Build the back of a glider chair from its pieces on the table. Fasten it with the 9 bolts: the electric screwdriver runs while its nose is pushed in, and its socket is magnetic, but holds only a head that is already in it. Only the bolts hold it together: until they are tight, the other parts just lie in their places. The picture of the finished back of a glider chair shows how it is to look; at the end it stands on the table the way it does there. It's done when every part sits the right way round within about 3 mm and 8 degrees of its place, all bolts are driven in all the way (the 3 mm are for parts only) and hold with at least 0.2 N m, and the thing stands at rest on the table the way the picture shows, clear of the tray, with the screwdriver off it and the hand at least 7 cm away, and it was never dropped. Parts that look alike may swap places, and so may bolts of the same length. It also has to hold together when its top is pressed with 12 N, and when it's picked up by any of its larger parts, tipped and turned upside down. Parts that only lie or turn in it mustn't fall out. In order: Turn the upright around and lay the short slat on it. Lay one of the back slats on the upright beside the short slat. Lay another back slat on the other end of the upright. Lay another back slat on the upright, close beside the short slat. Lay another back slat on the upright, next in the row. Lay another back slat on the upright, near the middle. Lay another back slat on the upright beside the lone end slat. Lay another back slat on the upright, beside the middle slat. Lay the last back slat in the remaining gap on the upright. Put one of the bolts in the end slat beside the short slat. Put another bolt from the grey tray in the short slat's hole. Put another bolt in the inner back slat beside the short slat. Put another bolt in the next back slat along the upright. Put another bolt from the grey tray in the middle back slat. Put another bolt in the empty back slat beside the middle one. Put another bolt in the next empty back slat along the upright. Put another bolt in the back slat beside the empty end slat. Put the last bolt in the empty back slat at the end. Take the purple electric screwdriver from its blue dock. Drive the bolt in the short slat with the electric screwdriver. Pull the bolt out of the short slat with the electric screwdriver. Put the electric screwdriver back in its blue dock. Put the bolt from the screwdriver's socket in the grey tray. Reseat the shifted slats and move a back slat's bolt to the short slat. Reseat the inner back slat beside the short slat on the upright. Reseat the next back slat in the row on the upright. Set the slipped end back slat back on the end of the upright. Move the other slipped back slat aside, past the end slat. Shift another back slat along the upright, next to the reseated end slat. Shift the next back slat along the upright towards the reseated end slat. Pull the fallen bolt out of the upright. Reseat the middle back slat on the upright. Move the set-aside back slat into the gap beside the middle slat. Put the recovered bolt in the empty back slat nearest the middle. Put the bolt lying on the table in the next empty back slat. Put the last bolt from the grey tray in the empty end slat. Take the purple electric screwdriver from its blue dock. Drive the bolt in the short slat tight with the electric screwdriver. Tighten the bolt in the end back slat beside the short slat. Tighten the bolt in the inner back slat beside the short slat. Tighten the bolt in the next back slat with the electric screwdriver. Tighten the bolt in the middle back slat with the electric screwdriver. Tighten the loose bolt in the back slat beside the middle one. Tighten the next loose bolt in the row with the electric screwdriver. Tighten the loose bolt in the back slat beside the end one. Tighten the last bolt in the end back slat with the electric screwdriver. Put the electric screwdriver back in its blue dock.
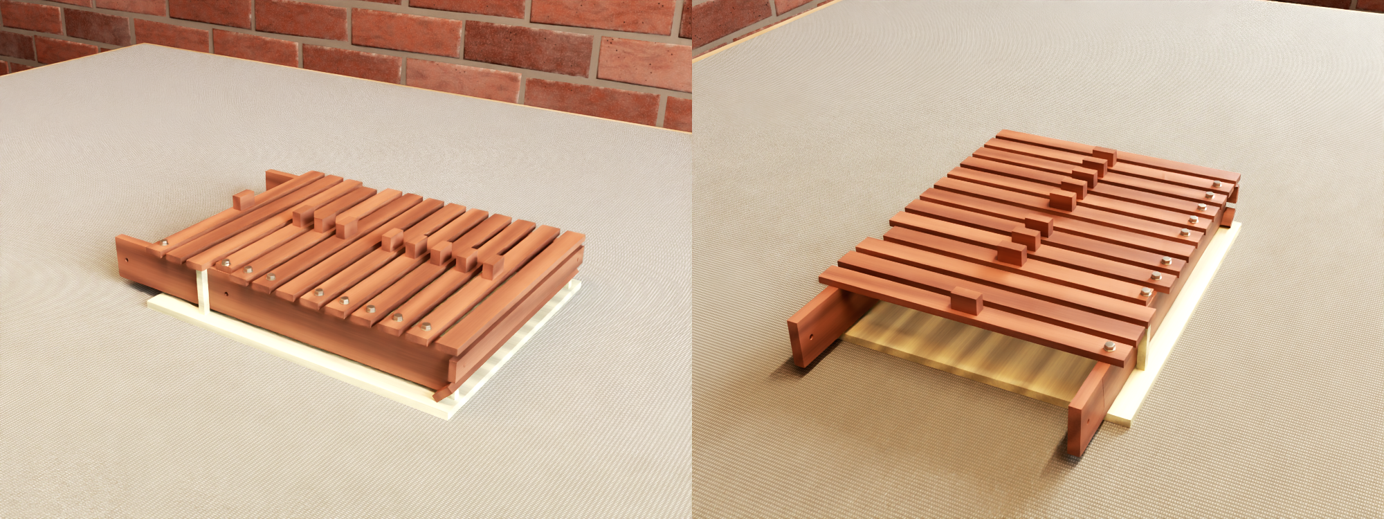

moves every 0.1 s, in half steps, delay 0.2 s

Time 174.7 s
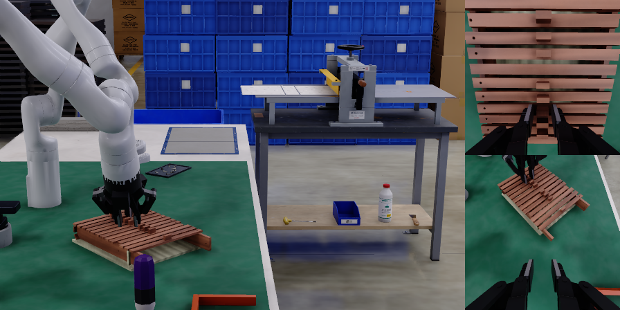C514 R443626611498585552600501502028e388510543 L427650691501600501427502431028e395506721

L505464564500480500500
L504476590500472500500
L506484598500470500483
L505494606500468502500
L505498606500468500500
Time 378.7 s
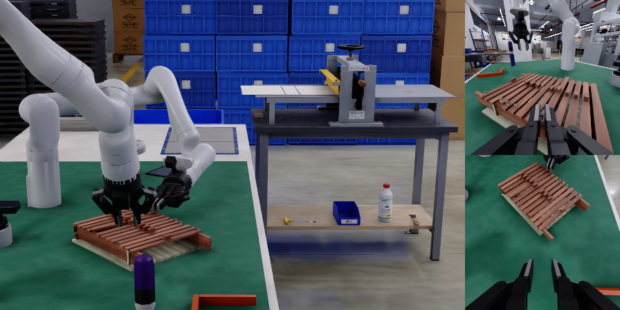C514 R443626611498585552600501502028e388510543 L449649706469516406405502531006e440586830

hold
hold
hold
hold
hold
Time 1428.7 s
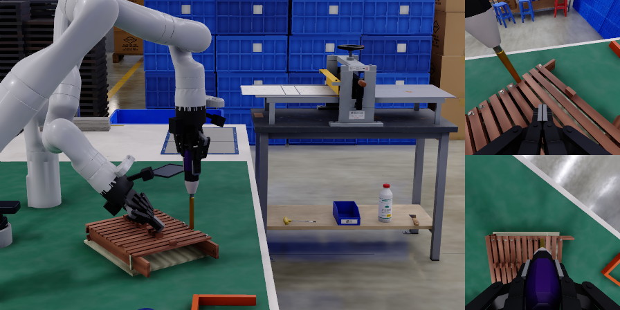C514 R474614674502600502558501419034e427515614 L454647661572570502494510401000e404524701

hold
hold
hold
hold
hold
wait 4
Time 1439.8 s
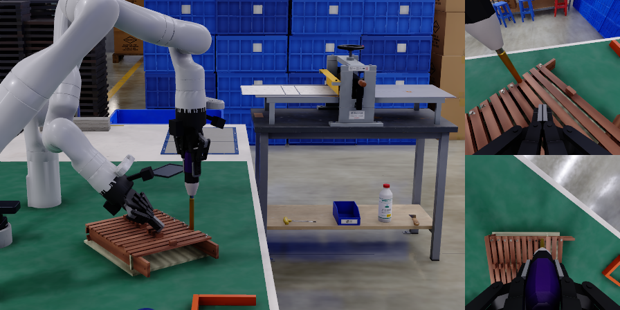C514 R474615674502600502558501419034e427515614 L453647661571570503494510401000e404524701

R500508500 L502504500
R500506500 L502506500
R500502498 L502508502
R500500500 L502508502
R502500500
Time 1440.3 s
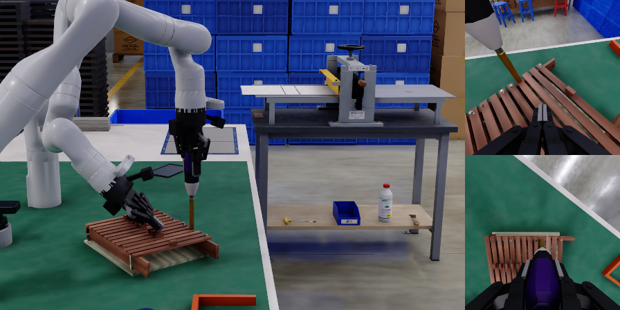C514 R474615674502600502558501419034e427515614 L453647661571570502494510401000e404524701

R500498500
R500498498
R500494498
R502492500
R502488500
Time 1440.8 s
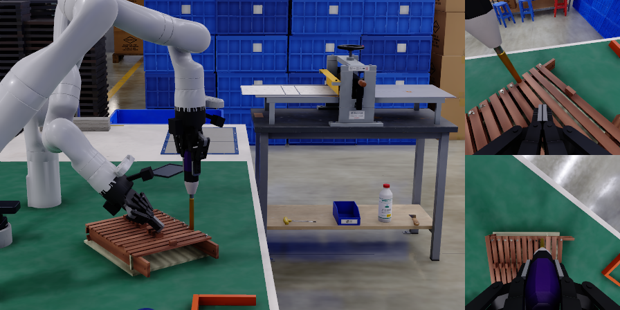C514 R474614673502600502558501419034e426514614 L453647661571570502493510401000e403524701

R500484500
R500482500
R498486502
R500488502
R500490502500500502500
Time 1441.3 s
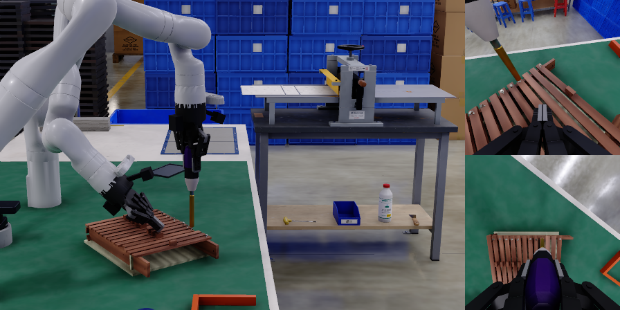C514 R474612673502600502558501419034e426514614 L453647661571570502493510401000e403524701

hold
R500496500
hold
hold
hold
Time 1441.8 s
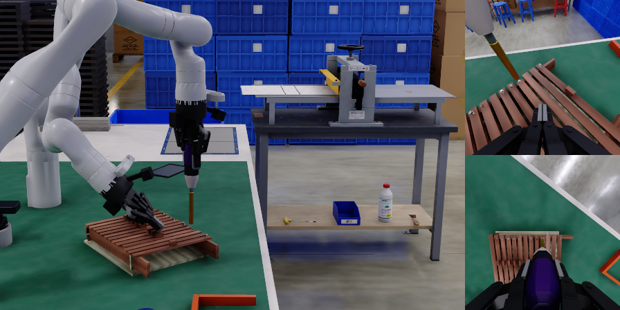C514 R474610674501600502558501419034e426514614 L453647661571570502493510401000e403524701

hold
hold
hold
hold
hold
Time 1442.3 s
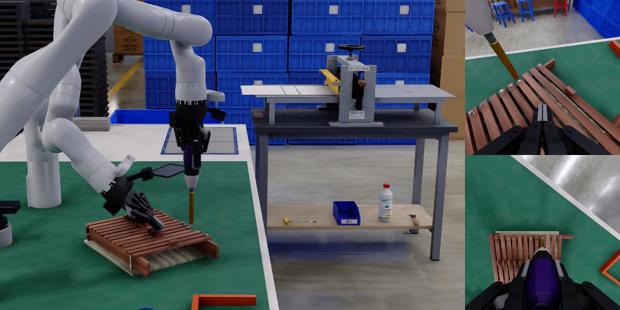C514 R474610674501600502558501419034e426514614 L453647661571570502493510401000e403524701

hold
hold
hold
hold
hold
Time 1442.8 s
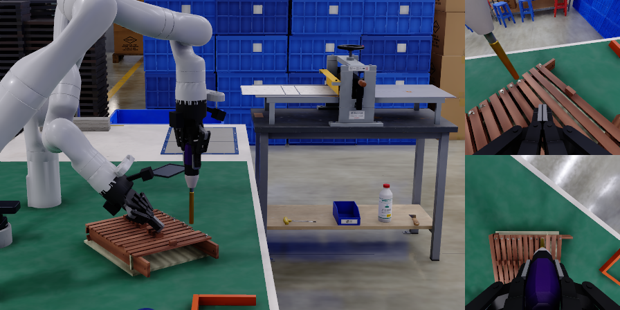C514 R474610674501600502558501419034e426514614 L453647661571570502493510401000e403524701

hold
hold
hold
hold
hold
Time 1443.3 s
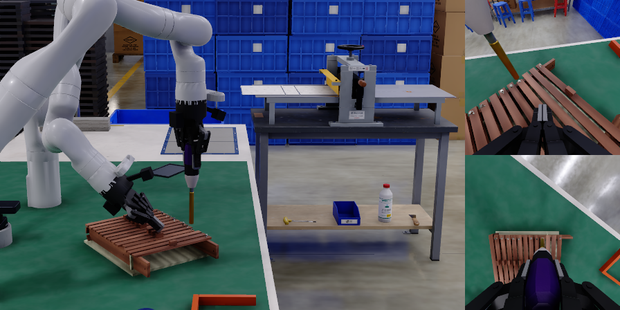C514 R474610674501600502558501419034e426514614 L453647661571570502493510401000e403524701

hold
hold
hold
hold
hold
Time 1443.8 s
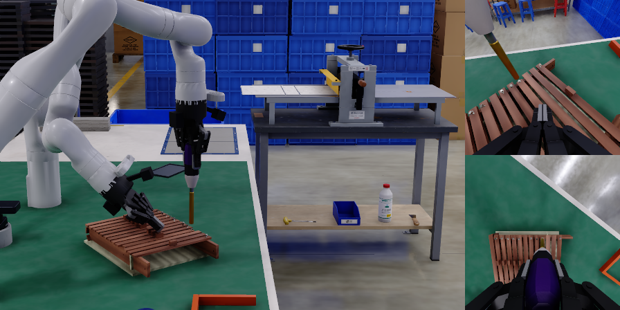C514 R474610674501600502558501419034e426514614 L453647661571570502493510401000e403524701

hold
hold
hold
hold
hold
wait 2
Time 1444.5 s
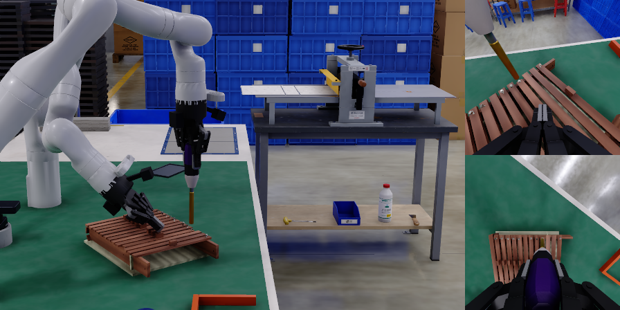C514 R474610674501600502558501419034e426514614 L453647661571570502493510401000e403524701

hold
hold
hold
hold
hold
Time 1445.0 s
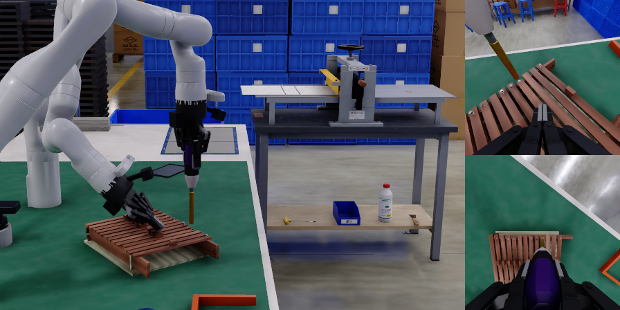C514 R474610674501600502558501419034e426514614 L453647661571570502493510401000e403524701

hold
hold
hold
hold
hold
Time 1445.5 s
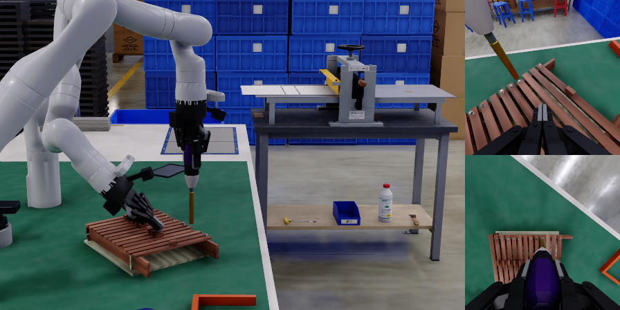C514 R474610674501600502558501419034e426514614 L453647661571570502493510401000e403524701

hold
hold
hold
hold
hold
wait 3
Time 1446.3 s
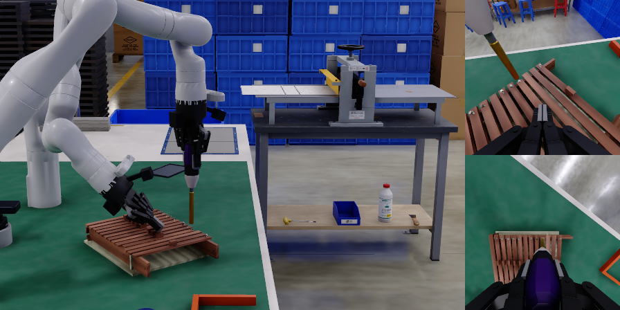C514 R474610674501600502558501419034e426514614 L453647661571570502493510401000e403524701

hold
hold
hold
hold
hold
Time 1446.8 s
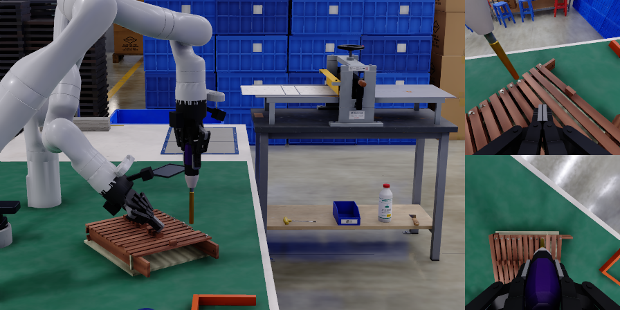C514 R474610674501600502558501419034e426514614 L453647661571570502493510401000e403524701

hold
hold
hold
hold
hold
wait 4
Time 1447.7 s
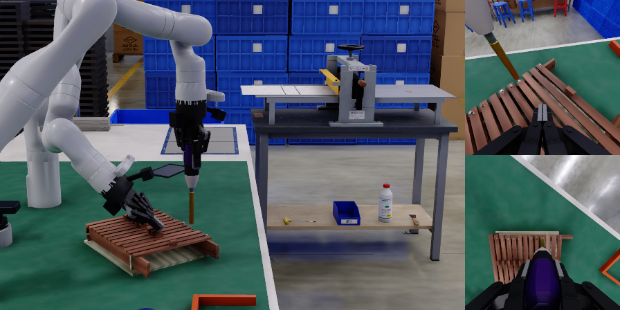C514 R474610674501600502558501419034e426514614 L453647661571570502493510401000e403524701

hold
hold
hold
hold
hold
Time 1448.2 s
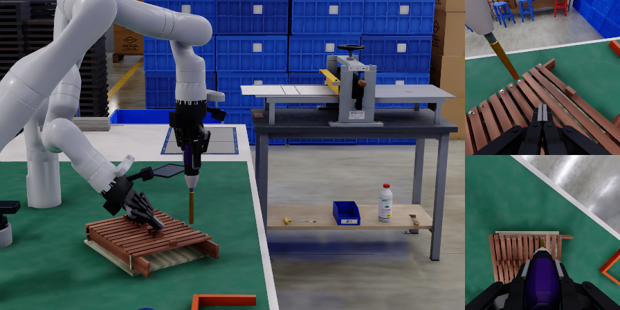C514 R474610674501600502558501419034e426514614 L453647661571570502493510401000e403524701

hold
hold
R504496497 L502504502
R507494491 L502494502
R514494482 L507490495
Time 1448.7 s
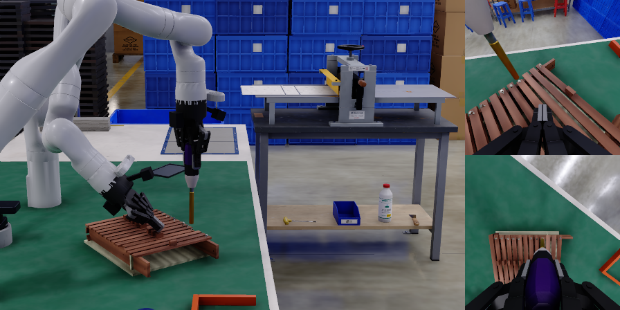C514 R474610674501600502558501419034e426514614 L453647661571570502493510401000e403524701

R518494473 L515488480
R520496471 L525492462
R518498471 L536498451
R517500477 L536498451
R515500480 L529498460
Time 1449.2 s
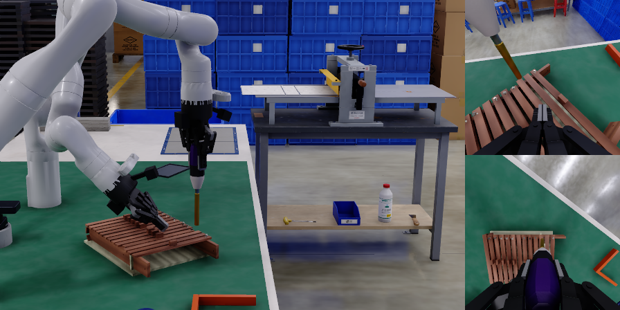C514 R478609668501600502558501419034e427514611 L457645655571570503494510401000e404524701

R512500484 L517502473
R508498487 L507508491
R505500491 L500508498
R501500496 L498508500
R500500500 L500508500
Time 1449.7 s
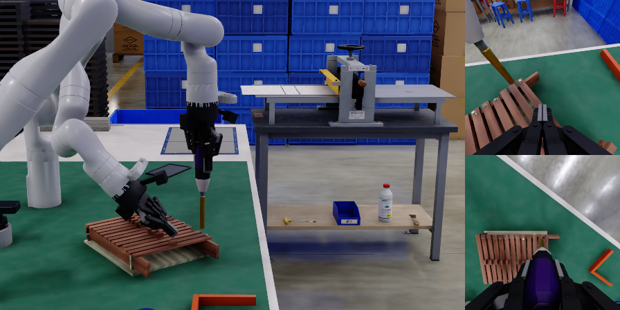C514 R482609663501600502558501419034e427514608 L463646648571570503494510401000e407529698

L500508500
L500506500
L500510500
R500498500
hold
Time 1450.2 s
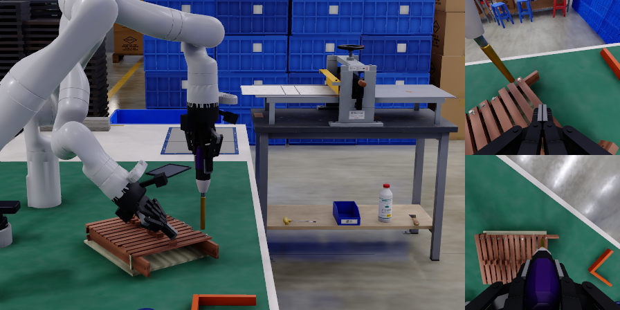C514 R482610663501600502558501419034e428514608 L463647648571570503494510401000e407530697

hold
hold
hold
hold
hold
hold
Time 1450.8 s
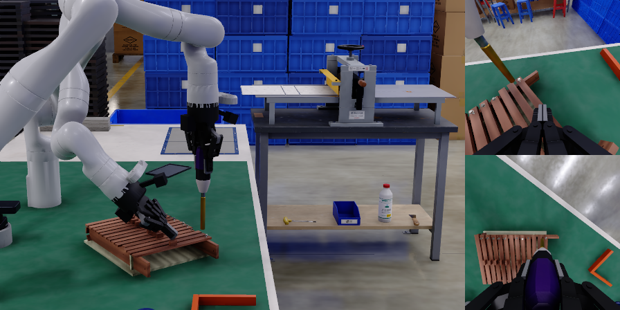C514 R482610663501600502558501419034e428514608 L463647648572570503494510401000e407530697

hold
hold
hold
hold
hold
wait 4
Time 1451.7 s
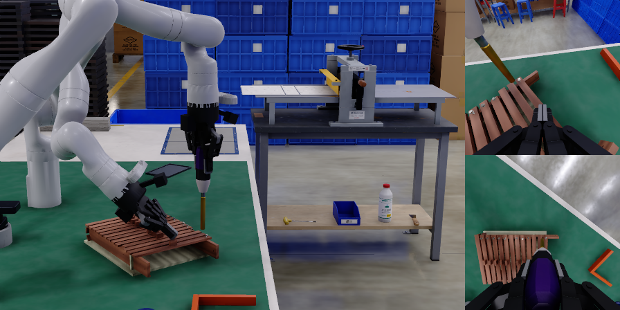C514 R482610663501600502558501419034e428514608 L463647648572570503494510401000e407530697

hold
hold
hold
hold
hold
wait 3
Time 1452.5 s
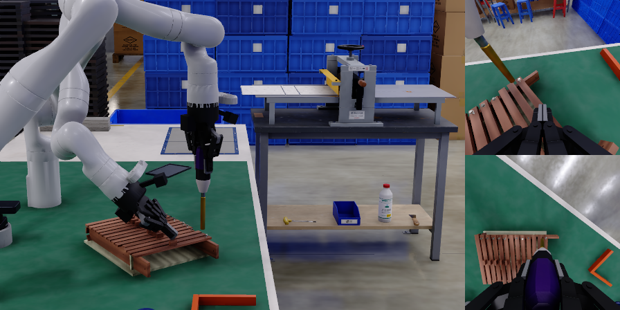C514 R482610663501600502558501419034e428514608 L463647648572570503494510401000e407530697

hold
hold
hold
hold
hold
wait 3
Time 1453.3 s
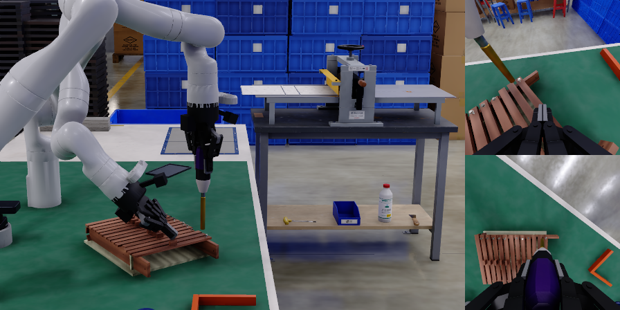C514 R482610663501600502558501419034e428514608 L463647648572570503494510401000e407530697

hold
hold
hold
hold
hold
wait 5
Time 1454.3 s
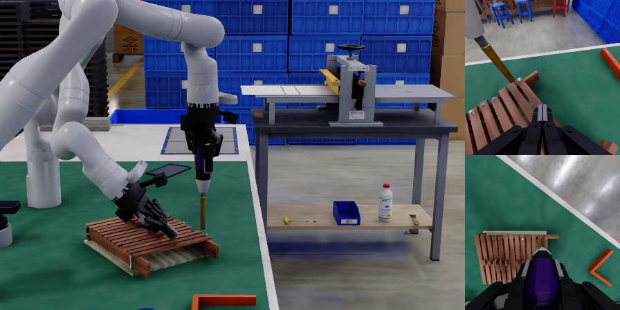C514 R482610663501600502558501419034e428514608 L463647648572570503494510401000e407530697

hold
hold
hold
hold
hold
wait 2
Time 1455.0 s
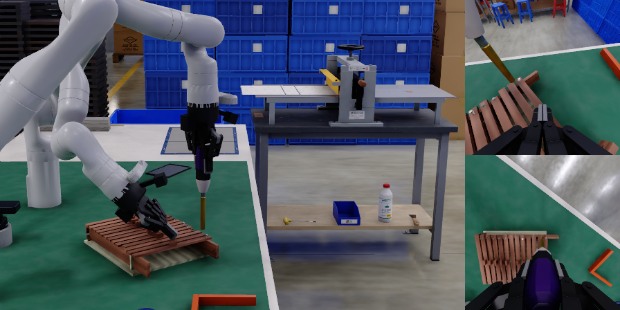C514 R482610663501600502558501419034e428514608 L463647648572570503494510401000e407530697

hold
hold
hold
hold
hold
hold
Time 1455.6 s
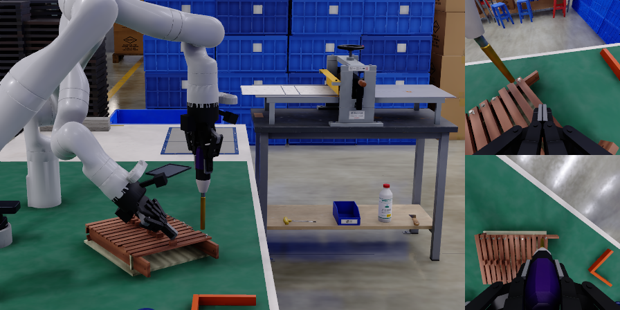C514 R482610663501600502558501419034e428514608 L463647648572570503494510401000e407530697

hold
hold
hold
hold
hold
hold
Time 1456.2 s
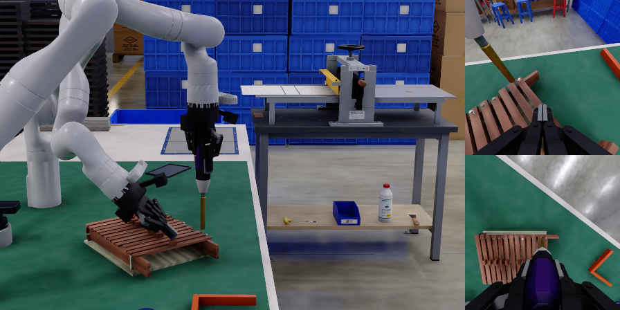C514 R482610663501600502558501419034e428514608 L463647648572570503494510401000e407530697

hold
hold
hold
hold
hold
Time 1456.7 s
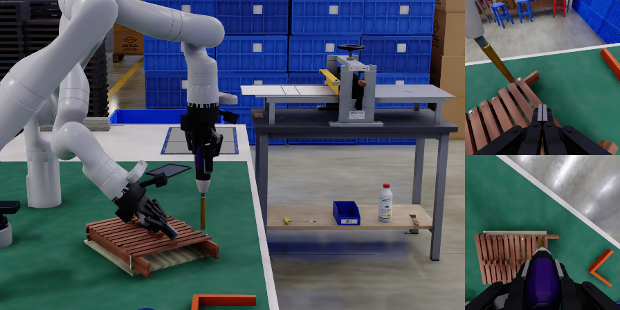C514 R482610663501600502558501419034e428514608 L463647648572570503494510401000e407530697

hold
hold
hold
R500498498
R505500493
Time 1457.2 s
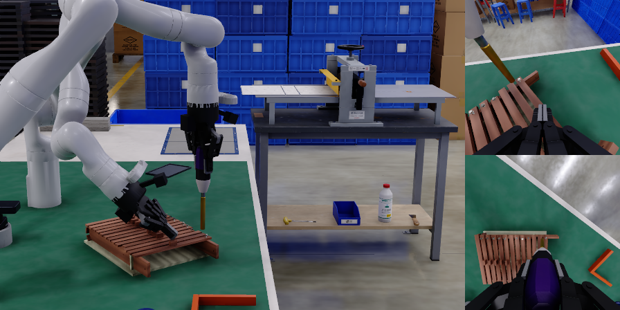C514 R482610663501600502558501419034e428514608 L463647648572570503494510401000e407530697

R511500488
R512502488
R509504491
R503504495
R502502498
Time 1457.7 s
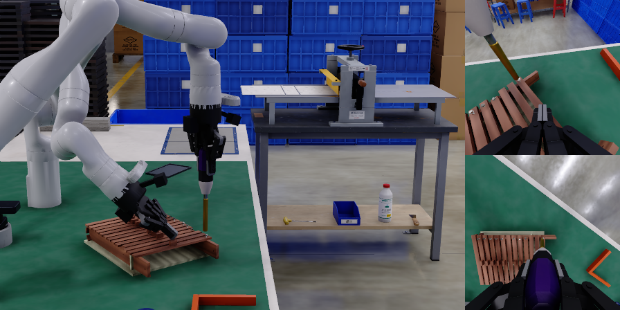C514 R483610661501600502558501419034e428515607 L463647648572570503494510401000e407530697

R500502500
R500502500
R500502500
R500502500
R500502500
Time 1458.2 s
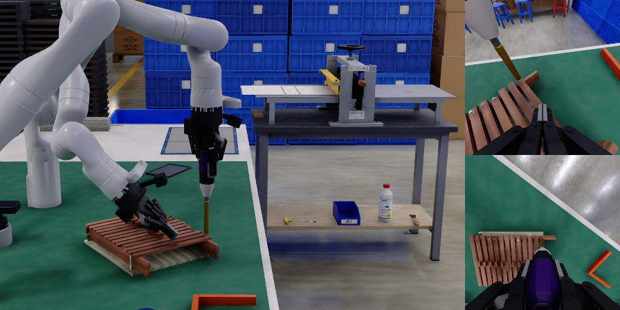C514 R484612660501600502558501419034e429515607 L463647648572570503494510401000e407530697

R500502500
R498500500
hold
R496500501
hold
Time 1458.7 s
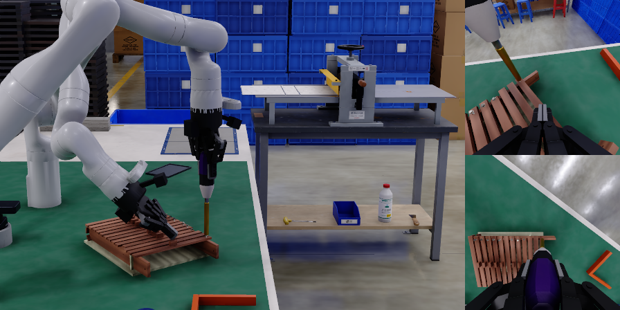C514 R484612660501600502558501419034e429515607 L463647648572570503494510401000e407530697

R498502500
R500502500
R500504500
hold
R500506500
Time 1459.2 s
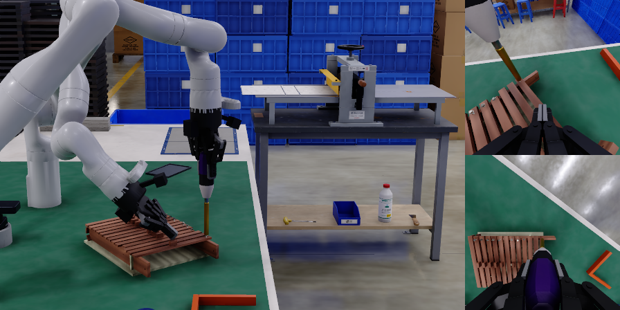C514 R484612660502600502558501419034e428515607 L463647648572570503494510401000e407530697

hold
hold
hold
hold
hold
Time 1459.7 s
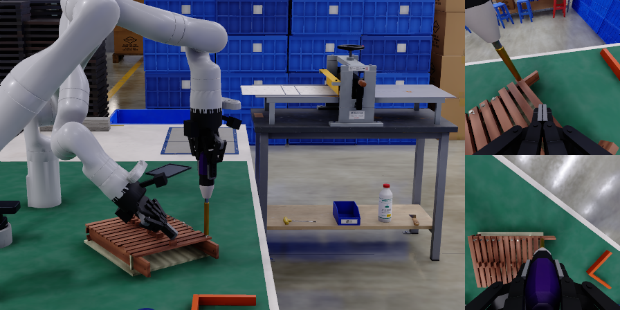C514 R484613660502600502558501419034e429515607 L463647648572570503494510401000e407530697

hold
hold
hold
hold
hold
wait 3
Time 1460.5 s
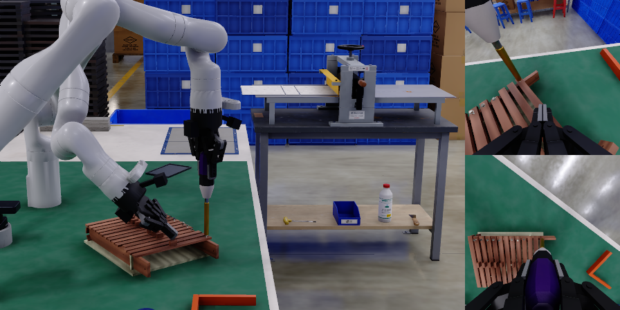C514 R484613660502600502558501419034e429515607 L463647648572570503494510401000e407530697

hold
hold
hold
hold
hold
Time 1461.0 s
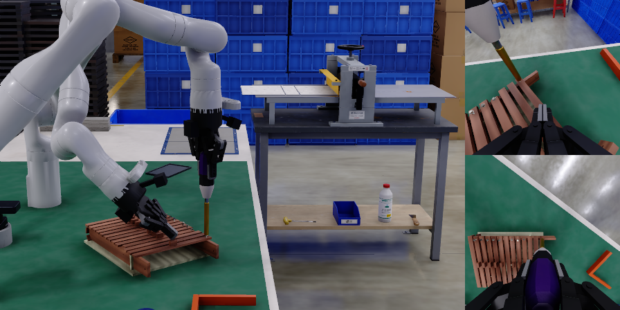C514 R484613660502600502558501419034e429515607 L463647648572570503494510401000e407530697

hold
hold
hold
hold
hold
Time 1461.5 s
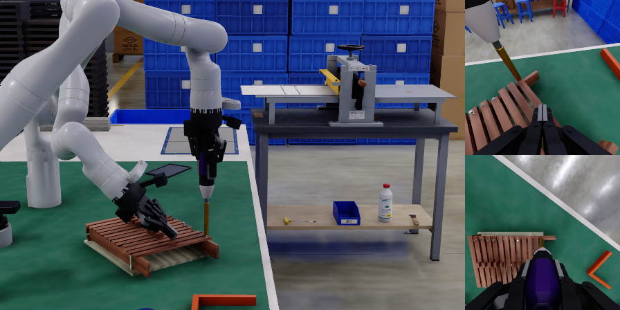C514 R484613660502600502558501419034e429515607 L463647648572570503494510401000e407530697

hold
hold
hold
hold
hold
hold
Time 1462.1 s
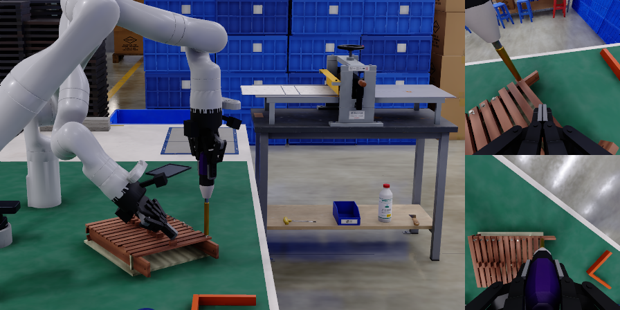C514 R484613660502600502558501419034e429515607 L463647648572570503494510401000e407530697

hold
hold
hold
hold
hold
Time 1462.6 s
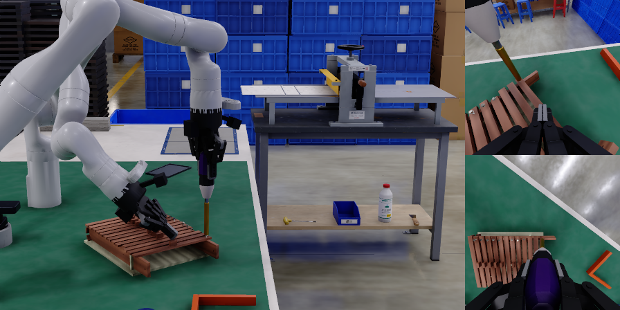C514 R484613660502600502558501419034e429515607 L463647648572570503494510401000e407530697

hold
hold
hold
hold
hold
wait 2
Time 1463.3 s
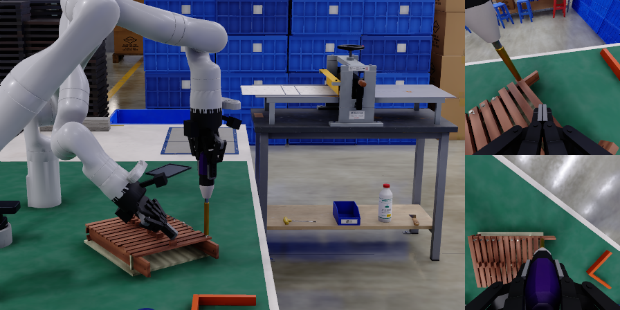C514 R484613660502600502558501419034e429515607 L463647648572570503494510401000e407530697

hold
hold
hold
hold
hold
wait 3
